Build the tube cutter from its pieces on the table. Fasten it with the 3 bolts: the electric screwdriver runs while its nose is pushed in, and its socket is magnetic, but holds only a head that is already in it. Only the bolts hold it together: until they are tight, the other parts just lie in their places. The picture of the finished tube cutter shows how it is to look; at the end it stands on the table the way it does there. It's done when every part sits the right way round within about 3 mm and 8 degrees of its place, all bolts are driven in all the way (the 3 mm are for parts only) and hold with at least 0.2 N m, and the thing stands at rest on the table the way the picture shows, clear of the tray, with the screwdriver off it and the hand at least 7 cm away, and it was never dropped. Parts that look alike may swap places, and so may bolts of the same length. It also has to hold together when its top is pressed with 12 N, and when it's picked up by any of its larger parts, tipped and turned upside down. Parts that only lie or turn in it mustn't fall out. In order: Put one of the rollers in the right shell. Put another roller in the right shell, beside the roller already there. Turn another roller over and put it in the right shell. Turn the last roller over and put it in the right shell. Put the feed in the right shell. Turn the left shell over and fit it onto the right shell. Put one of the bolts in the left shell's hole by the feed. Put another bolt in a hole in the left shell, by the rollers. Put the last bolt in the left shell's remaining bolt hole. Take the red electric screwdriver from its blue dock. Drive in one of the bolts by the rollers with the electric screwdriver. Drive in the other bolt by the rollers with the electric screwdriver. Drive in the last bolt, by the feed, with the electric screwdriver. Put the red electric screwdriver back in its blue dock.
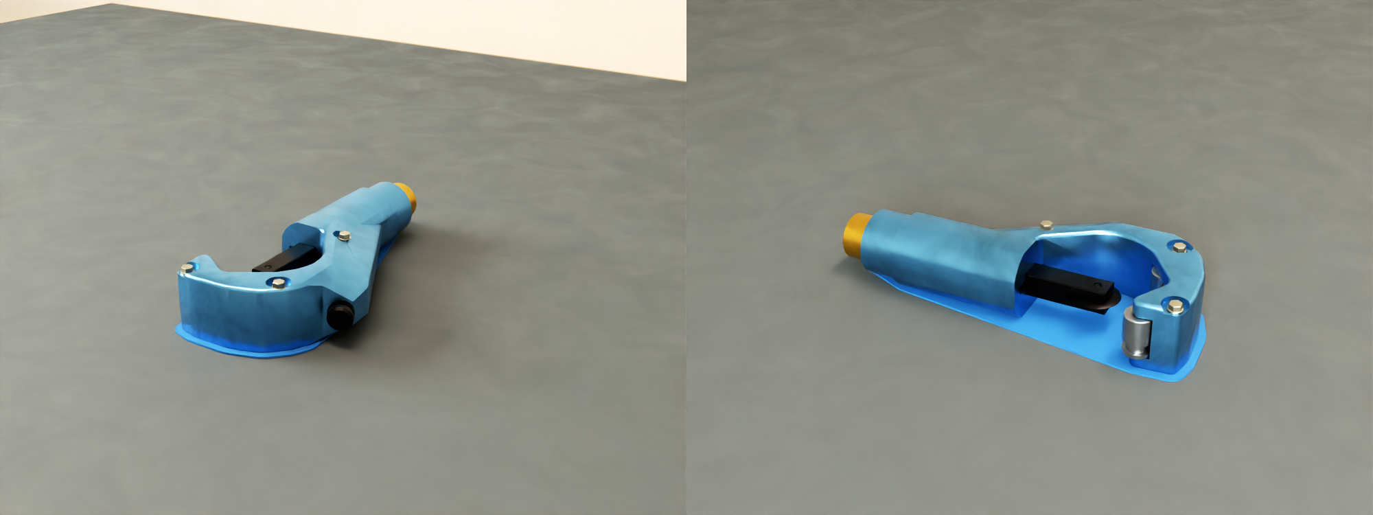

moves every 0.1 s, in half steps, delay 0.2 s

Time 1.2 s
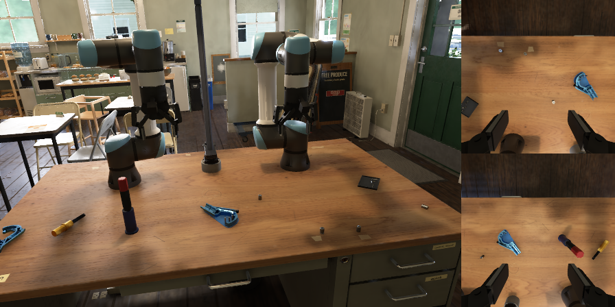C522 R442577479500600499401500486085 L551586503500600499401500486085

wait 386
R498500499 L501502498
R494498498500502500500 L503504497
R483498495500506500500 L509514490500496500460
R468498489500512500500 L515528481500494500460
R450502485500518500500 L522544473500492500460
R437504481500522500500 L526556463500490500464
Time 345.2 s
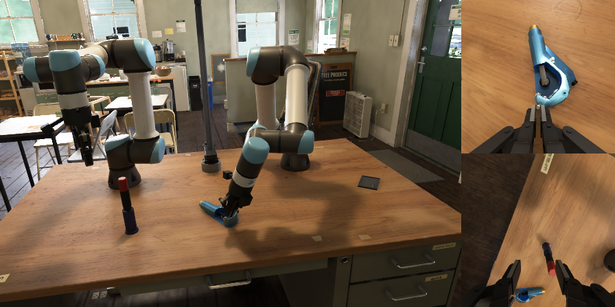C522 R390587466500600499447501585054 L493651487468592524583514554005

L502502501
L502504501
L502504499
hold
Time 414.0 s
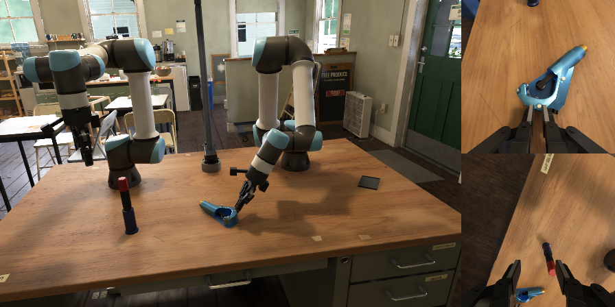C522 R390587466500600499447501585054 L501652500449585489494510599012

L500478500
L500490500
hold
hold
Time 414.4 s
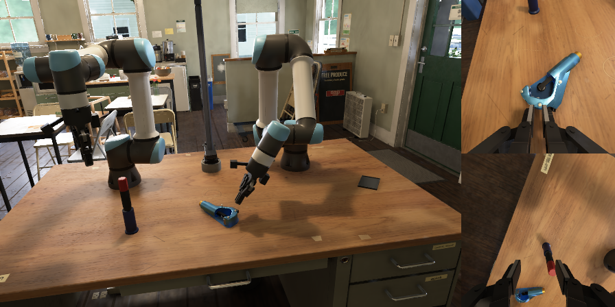C522 R390587466500600500447501585054 L501645500449585489494510599012

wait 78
R501500502 L500498500
R503500505500502500500 L500496500
R507504512500508500494 L502488499500498500500
R517508523500516500500 L507478498501496498500
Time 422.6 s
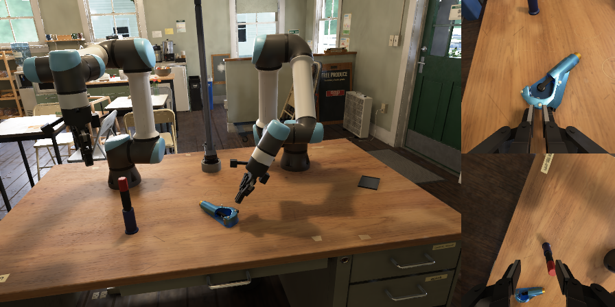C522 R390587466500600500447500585054 L501644500449585489494509599012

R524514535500522500500 L517466498501494496500
R530520545500528500500 L534454497504488493500
R532528550498532499500 L553448493509482490500
R532536550498532499500 L569446491511476488500
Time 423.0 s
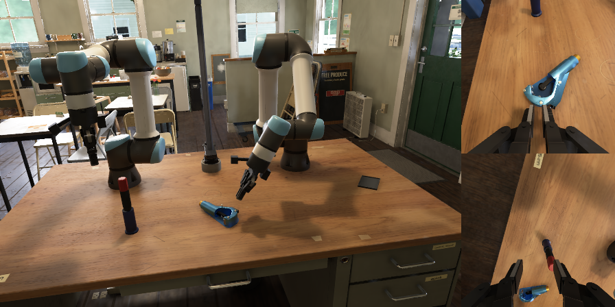C522 R393589471500600500456500590048 L503640500451586488492509599012

R532544550500532500500 L580446488510474484500
R530546545500528500500 L582450488511472482500
R521546537500522500500 L582454488513470483500
R516542525500516500500 L584458487513470483500
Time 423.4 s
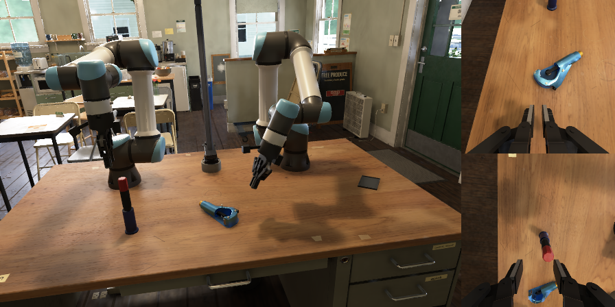C522 R400597482500600499480501598048 L518628498460591486475504597012

R509530513498508499500 L584464487513470483500
R502514507 L584468489513470483500
R499506502501500498500 L586470487513470483500
L587476490513470483500
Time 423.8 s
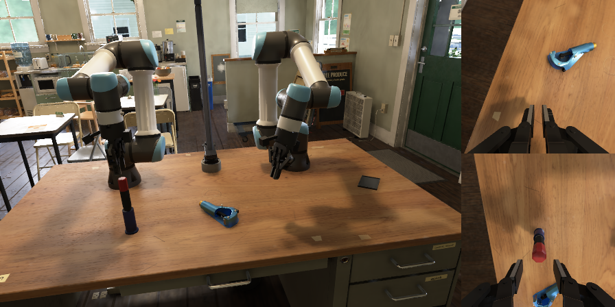C522 R404606488500600498492501600048 L536619496474596487454499589012

L585480491513472483500
L583486491511472482500
L577492489511472482500
L567496491510476484500
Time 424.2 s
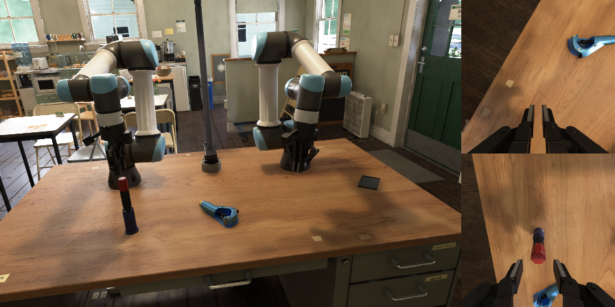C522 R404606488501600499492501600048 L554613494488599492435498576012

L554498491509482488500
L530500496506488493500
L513502497
L504502499
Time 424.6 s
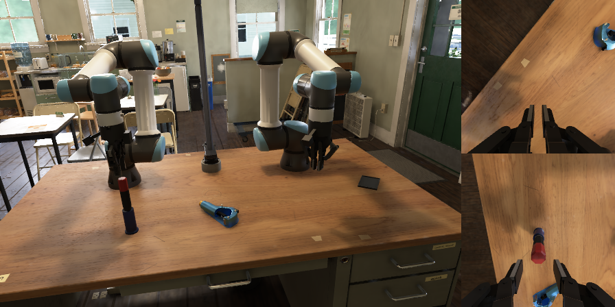C522 R404606488501600499492501600048 L569612492499600498423500564012

hold
L500500500
hold
hold
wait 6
